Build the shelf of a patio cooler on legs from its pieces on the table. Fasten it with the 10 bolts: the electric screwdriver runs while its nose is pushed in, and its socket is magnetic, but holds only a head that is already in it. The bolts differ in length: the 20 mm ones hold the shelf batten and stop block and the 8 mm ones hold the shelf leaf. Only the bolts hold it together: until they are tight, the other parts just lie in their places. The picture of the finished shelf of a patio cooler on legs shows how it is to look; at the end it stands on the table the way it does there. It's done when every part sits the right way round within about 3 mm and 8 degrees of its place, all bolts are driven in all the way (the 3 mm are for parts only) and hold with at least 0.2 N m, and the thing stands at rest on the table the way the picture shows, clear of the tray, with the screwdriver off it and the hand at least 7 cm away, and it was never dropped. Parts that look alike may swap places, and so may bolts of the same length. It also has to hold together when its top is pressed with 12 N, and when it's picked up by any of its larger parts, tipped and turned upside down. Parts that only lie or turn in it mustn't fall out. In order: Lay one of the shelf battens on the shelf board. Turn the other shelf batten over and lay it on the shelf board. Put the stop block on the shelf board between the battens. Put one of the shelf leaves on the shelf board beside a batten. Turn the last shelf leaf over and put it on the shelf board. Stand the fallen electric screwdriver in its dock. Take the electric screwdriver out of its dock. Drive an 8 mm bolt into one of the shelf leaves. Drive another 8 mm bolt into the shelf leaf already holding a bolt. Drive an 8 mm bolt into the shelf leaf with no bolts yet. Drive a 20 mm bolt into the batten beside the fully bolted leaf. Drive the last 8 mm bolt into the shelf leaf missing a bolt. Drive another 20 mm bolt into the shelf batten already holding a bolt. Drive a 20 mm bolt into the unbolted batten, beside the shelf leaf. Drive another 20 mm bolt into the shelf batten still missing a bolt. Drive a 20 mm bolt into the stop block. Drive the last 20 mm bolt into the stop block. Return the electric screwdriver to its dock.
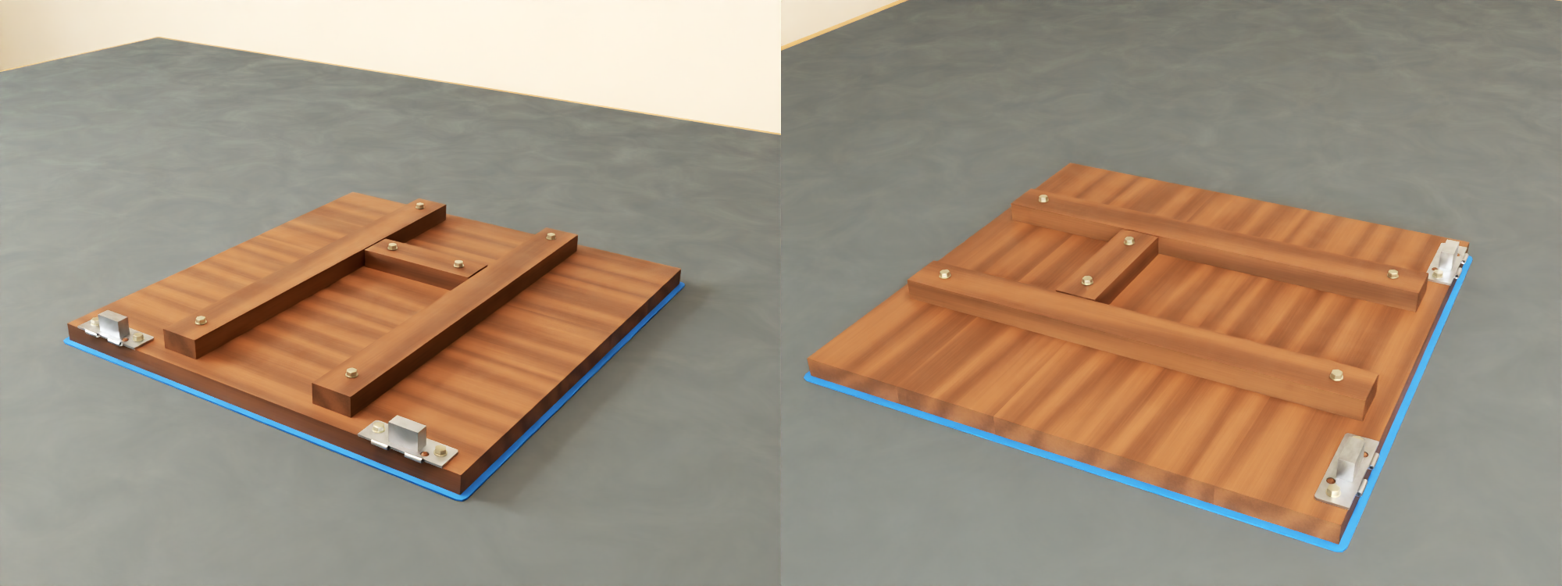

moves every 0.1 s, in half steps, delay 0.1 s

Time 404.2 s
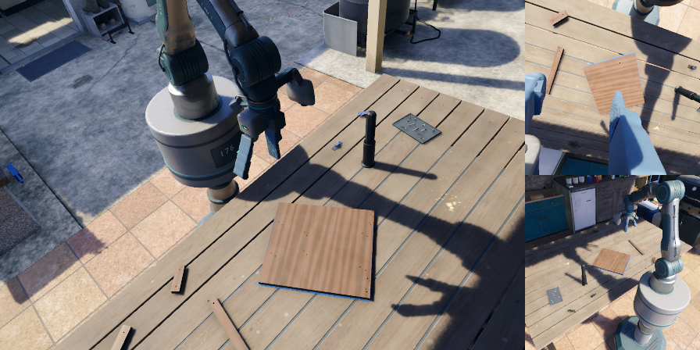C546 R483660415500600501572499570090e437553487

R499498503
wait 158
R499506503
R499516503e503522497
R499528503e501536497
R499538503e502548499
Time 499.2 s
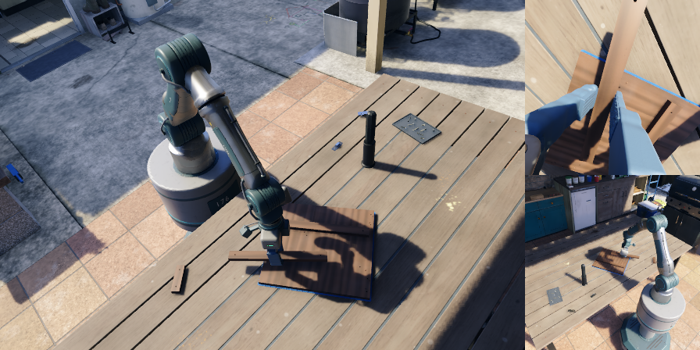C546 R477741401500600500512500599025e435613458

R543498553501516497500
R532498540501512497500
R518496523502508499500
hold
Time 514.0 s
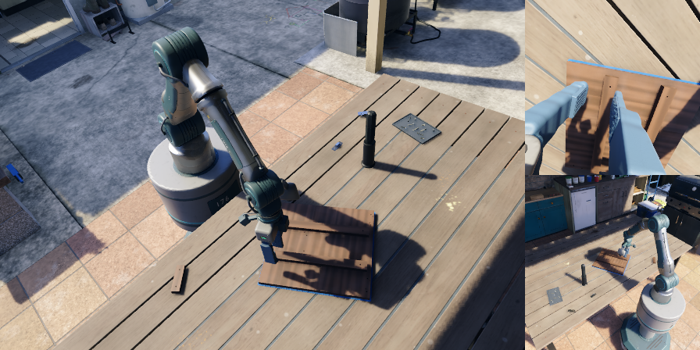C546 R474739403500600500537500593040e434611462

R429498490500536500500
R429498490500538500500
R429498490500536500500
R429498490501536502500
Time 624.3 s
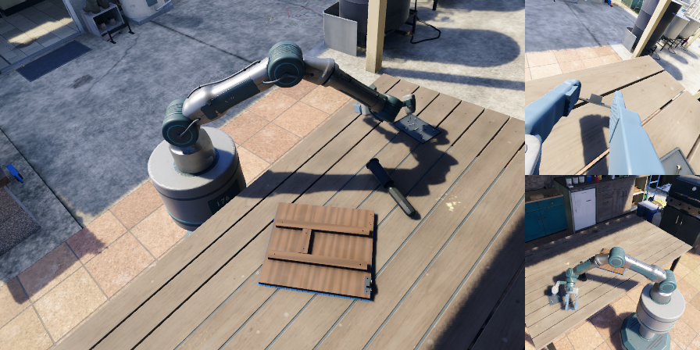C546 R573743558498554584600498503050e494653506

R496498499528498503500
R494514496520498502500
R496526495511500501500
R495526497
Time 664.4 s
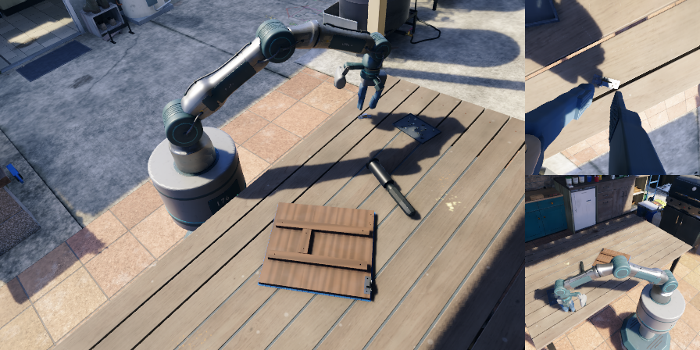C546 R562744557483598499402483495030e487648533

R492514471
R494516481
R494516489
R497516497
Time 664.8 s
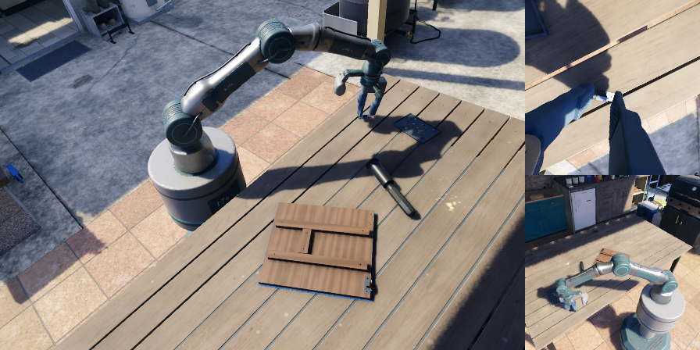C546 R561748551483598499402483495030e487647530

R498514501
R498510501
hold
hold
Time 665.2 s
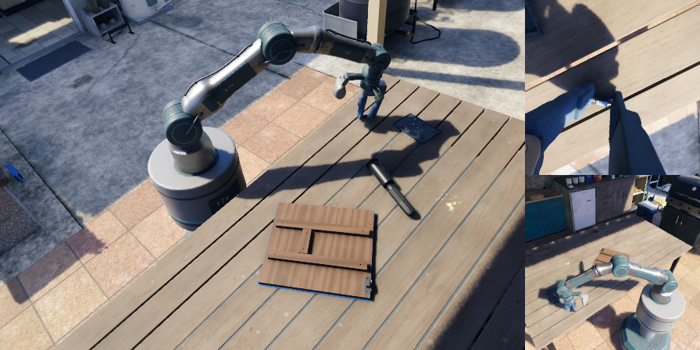C546 R561751551483598499402483495030e488648530

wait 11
R498498501
R500500500
R503502501
hold
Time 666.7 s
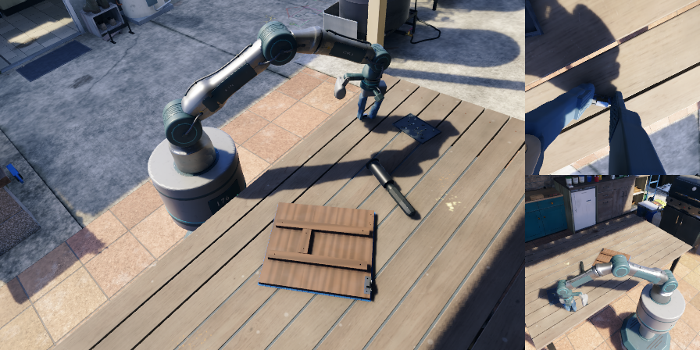C546 R562751551483598499402483495030e488649530

R500502500
R498496501
hold
hold
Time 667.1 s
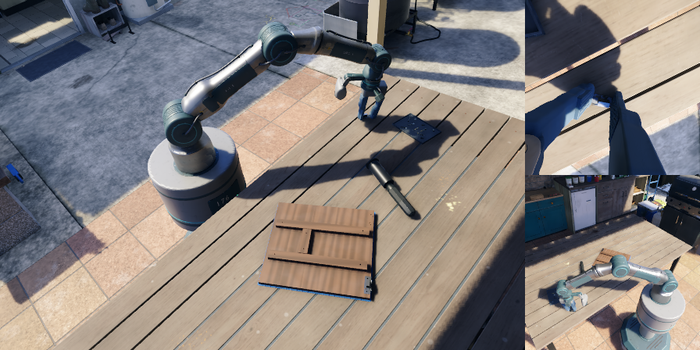C546 R562751551483598499402483495030e489649530

hold
hold
hold
R497498499500500500470
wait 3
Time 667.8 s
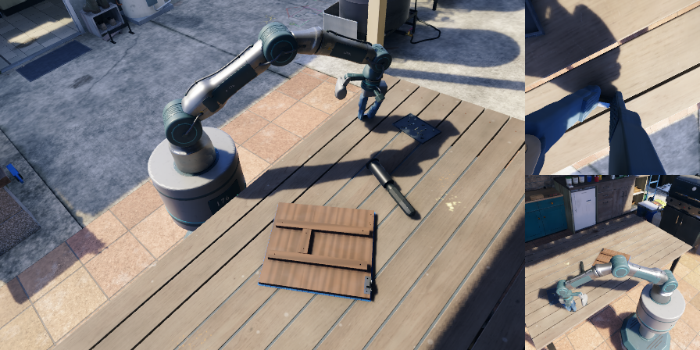C546 R562752551482598499402482495017e489650530

hold
hold
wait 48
R498488501
R497470499
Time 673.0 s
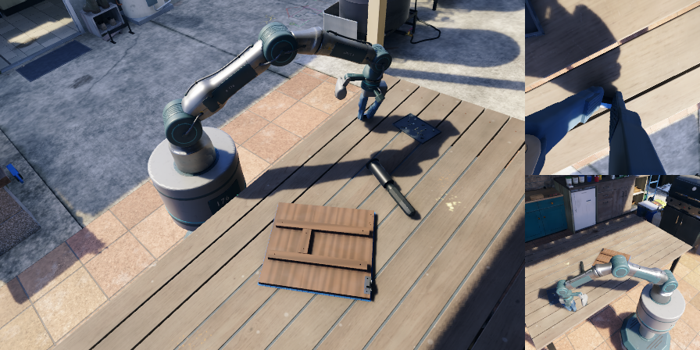C546 R562752551482598499402482495016e489650530

R497450497
R496434495
R497424486500502500500
R495416468500508500500
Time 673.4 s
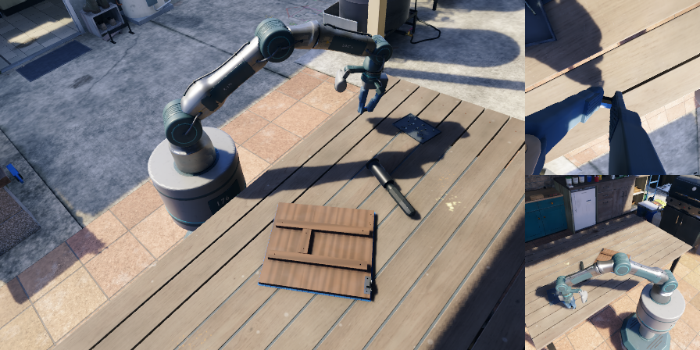C546 R562741551483599499402483495016e487645529

R493424449500516500500
R490452434500526500500
R491482425500534500500
R489498419500538500500
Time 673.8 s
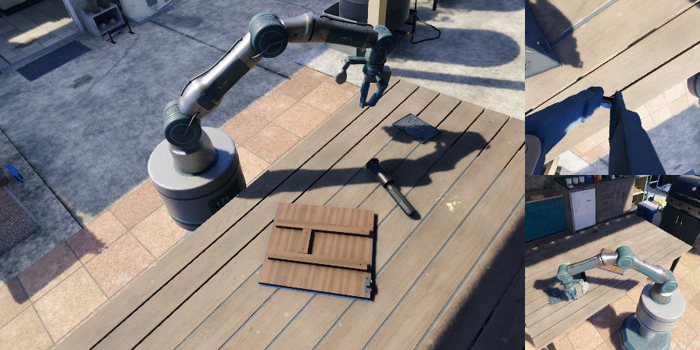C546 R561729539483599502402483509016e483637523

R489498417500538500500
R488498415500536500500
R489496417498536501500
R491498418498536501500
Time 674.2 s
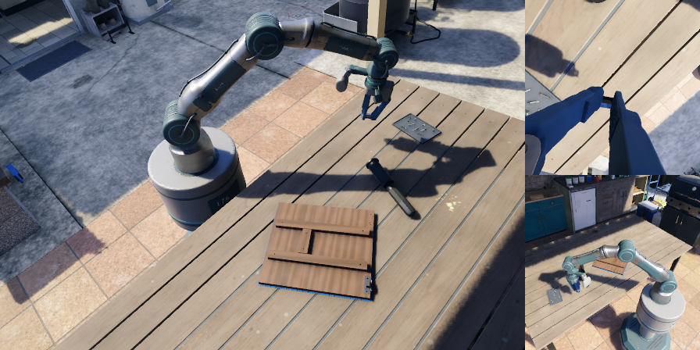C546 R560729522484598507408483535016e481633513

R491500418500536500500
R491498418500536500500
R489496419499538498500
R490498421497538499500
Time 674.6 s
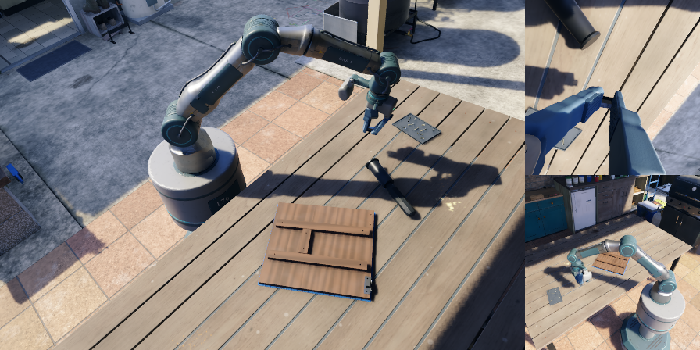C546 R558729505486598511421482558016e479631504

R489500419500536500500
R493498418500536500500
R493496418499536498500
R492496420497536499500
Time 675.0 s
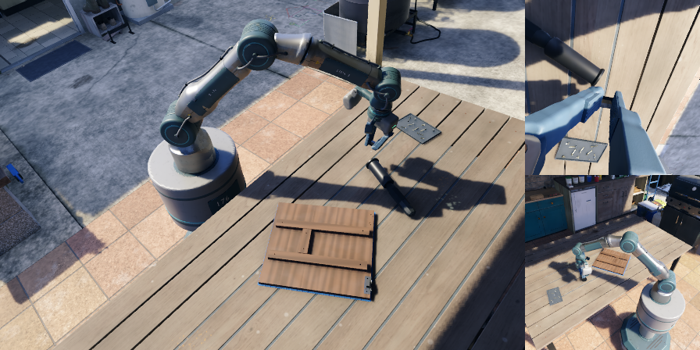C546 R557730488489598514440482578016e477629495

R489496419500536500500
R489496417500536500500
R490496415500536500500
R491498417497536499500
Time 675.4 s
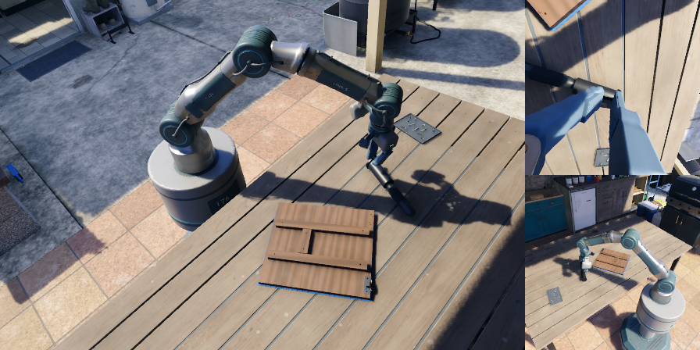C546 R555730471493598516462482591016e475629486

R493498416497538499500
R491498418500538500500
R491498418500536500500
R489498419499536498500
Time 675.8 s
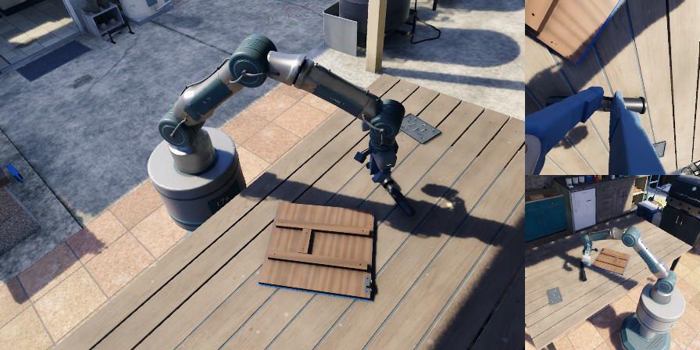C546 R554730453498598518488482598016e474631478

R489498419497536499500
R491502417497536499500
R493518424500532500500
R493544443500522500500
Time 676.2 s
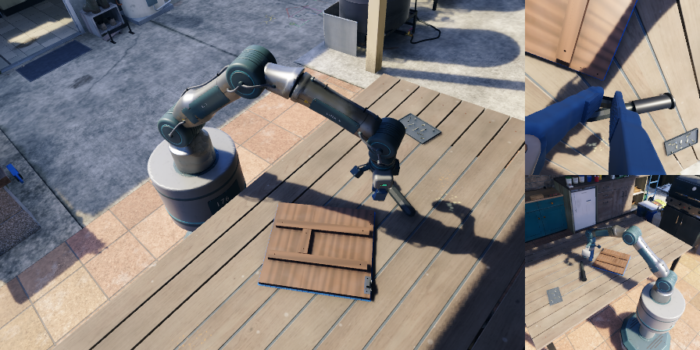C546 R553731436502599517514483598016e472634470

R494560464499512498500
R495554480
R496534489
R497514497498500501500
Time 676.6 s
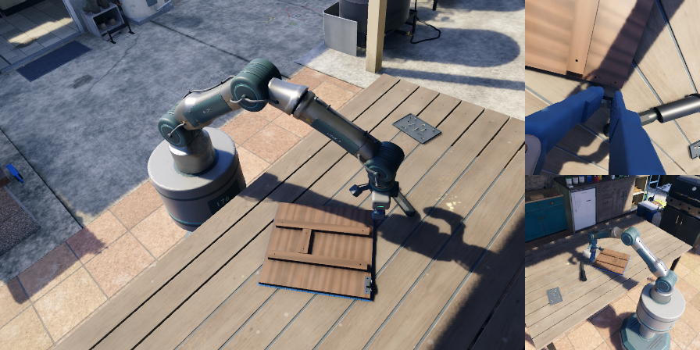C546 R552742429504598517521482596016e474640464

hold
hold
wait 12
R490498501
R472504503
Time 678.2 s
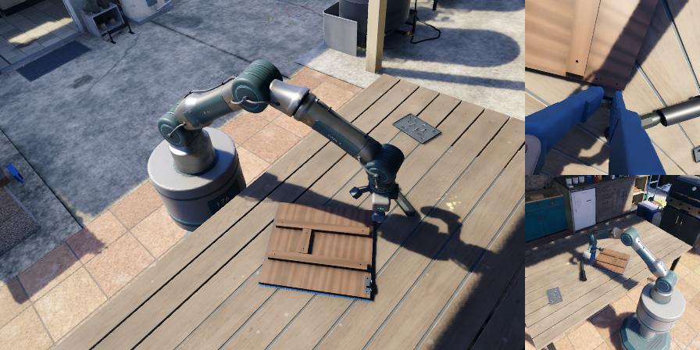C546 R552743429504599516522483596016e475641463

R461510505
R468514505
R482514504502500499500
hold
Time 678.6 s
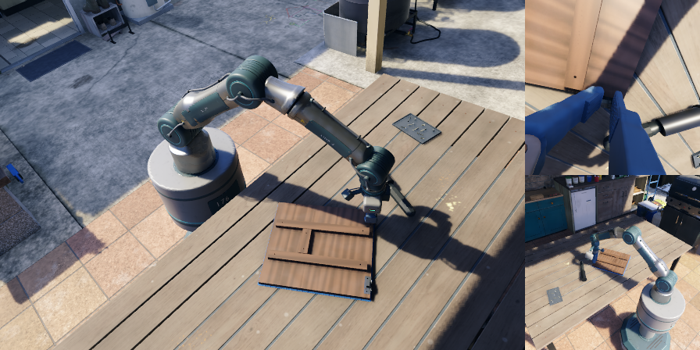C546 R547746430504599516522483596016e472637464

hold
R498496501
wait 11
R496498501
R496500501
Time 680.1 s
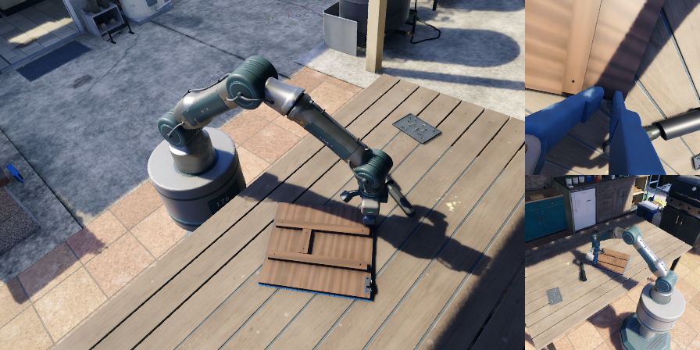C546 R546747430504598517522482596016e472637463

R498500501
R498502501
hold
hold
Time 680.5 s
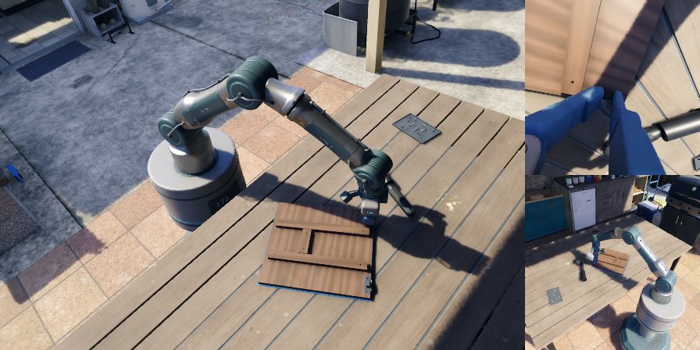C546 R546748430504598517522482596016e472637463

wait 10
R498500501
R498504501
hold
R498498501500500500515
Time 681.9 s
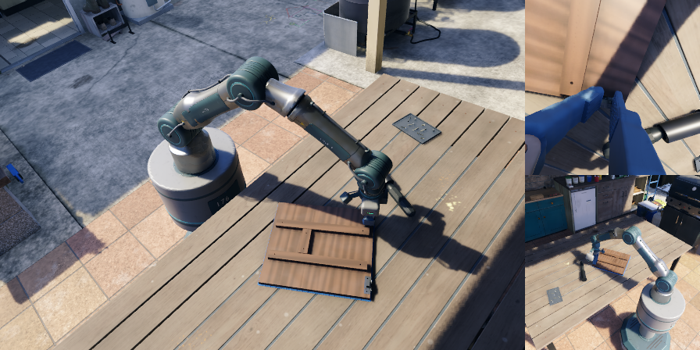C546 R546748430504598517522482596016e472638463

R496498501500500500510
hold
R497498499
hold
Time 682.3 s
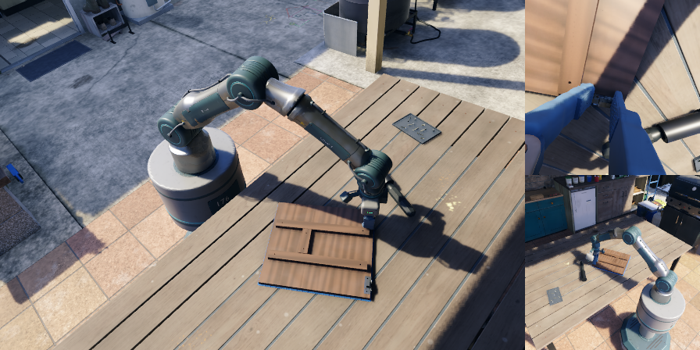C546 R546748430504598517522483596026e472638463

hold
hold
R499496504
R498494507
R498494507
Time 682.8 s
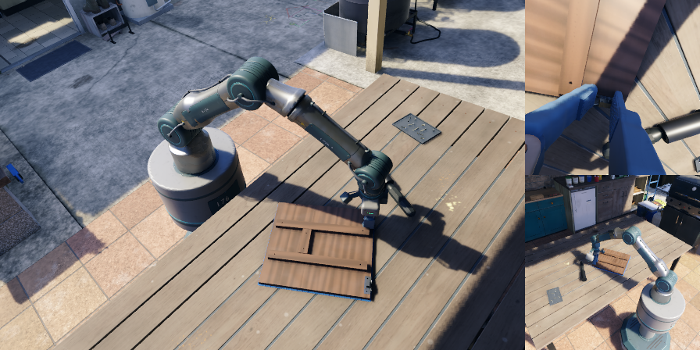C546 R546748430504598517522482596026e473638463

hold
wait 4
R498494501
R498482501
R502468499
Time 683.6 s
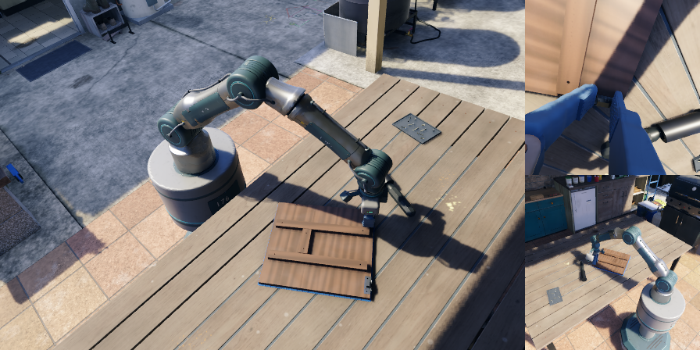C546 R546748431504598517522482596026e472637464

R511460496
R521462495
R527468493
R525476492
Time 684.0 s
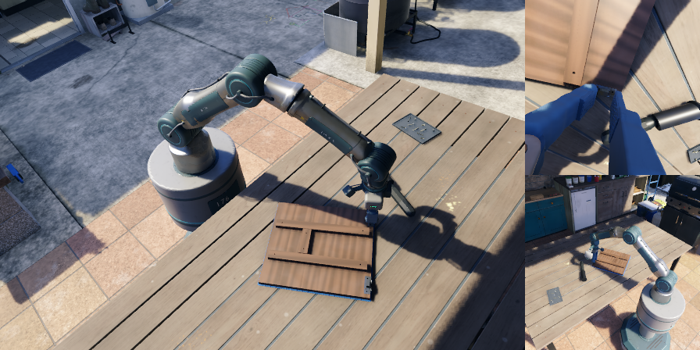C546 R549741430504598517521482596026e472637464

R513486495
R502494499
hold
hold
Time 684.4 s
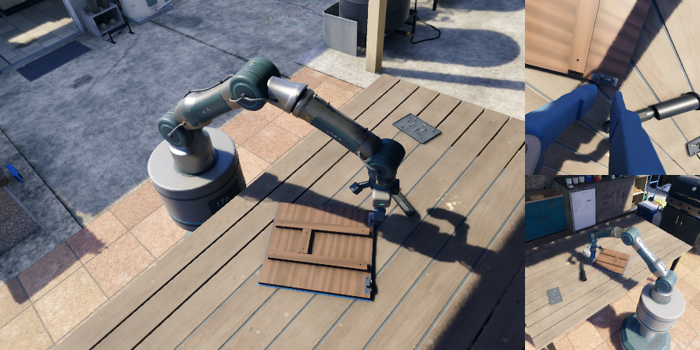C546 R552738429504598517521482596026e474639464

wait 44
R497496499
R495496497 B500501500
R492498496 B500503500
R492498496 B500504500
R494498496 B500504500
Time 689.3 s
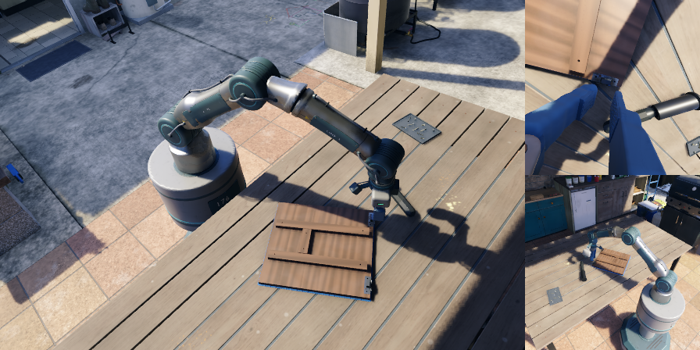C546 R552738429504598517521482596026e474639464

R492496494 B500504500
R489496493 B500505500
R489496491 B500506500
R489498491 B500507500
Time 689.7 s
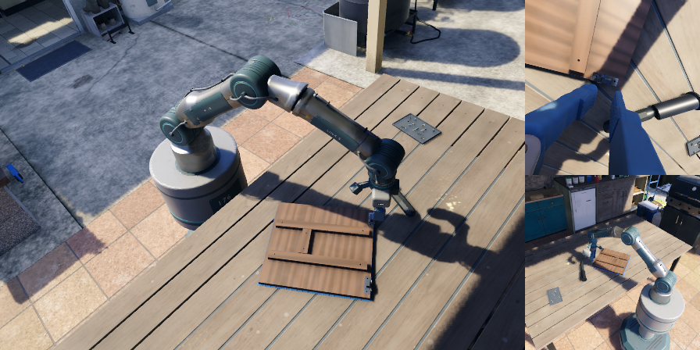C546 R552738429504598517521482596026e474638465

R488498489 B500507500
R486498490 B500508500
R483498489 B500509500
R483498489 B499509500
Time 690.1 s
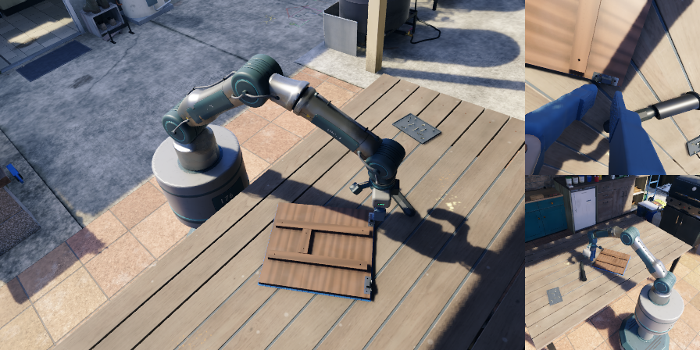C546 R552738429504598517521482596026e475638466

R485496486 B499510500
R482496485 B500511500
R482496485 B500511500
R482498483 B500511500
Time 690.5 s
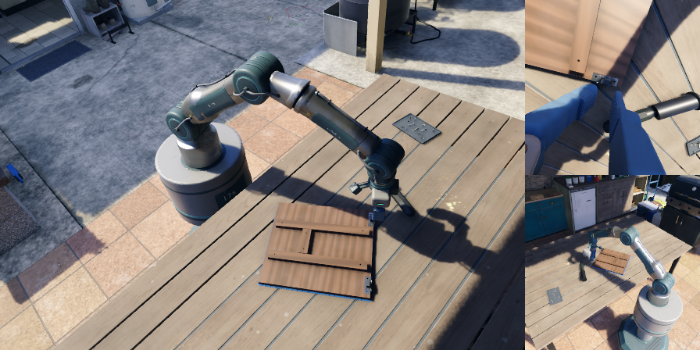C546 R552738429504598517521482596026e477637467

R479496482 B500512500
R479498482 B500513500
R479498482 B500514500
R479496482 B499514500
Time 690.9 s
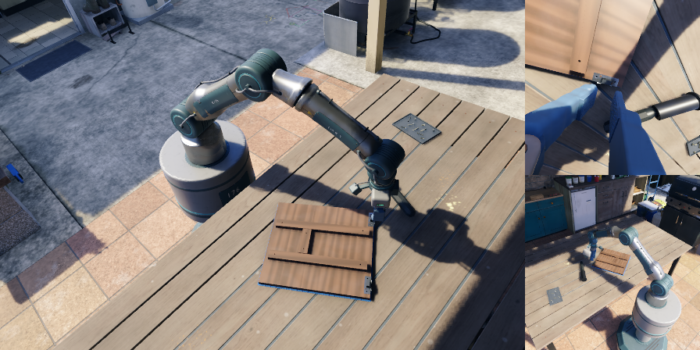C546 R552738429504598517521482596026e478636469

R478496480 B499515499
R476498479 B500515499
R476498479 B500516500
R476498479 B500516500
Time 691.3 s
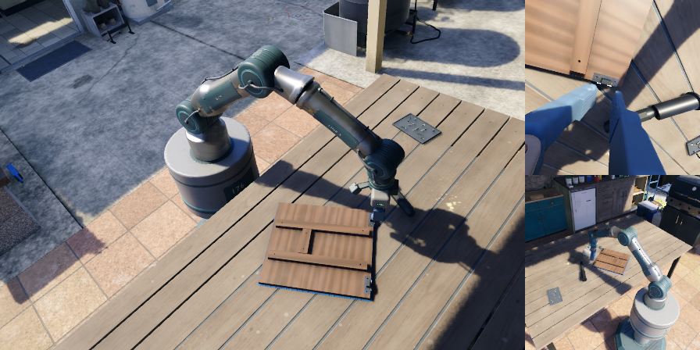C546 R552738429504598517522482596026e480635471

R474496479 B500516500
R475498477 B500516500
R475498477 B499517500
R475498477 B499517500
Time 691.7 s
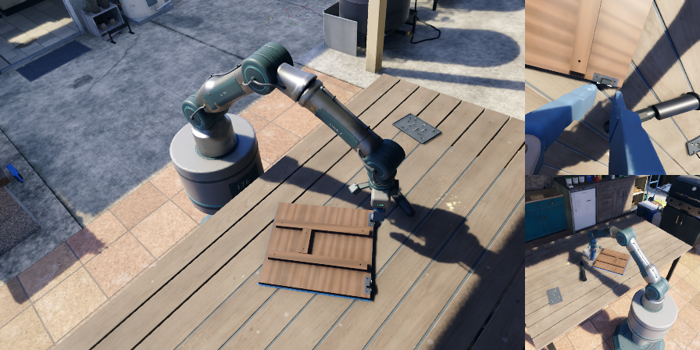C546 R552738429504598517522482596026e483635474

R473496477 B500517500
R473496475 B500518500
R473498475 B500518500
R473498477 B499518500
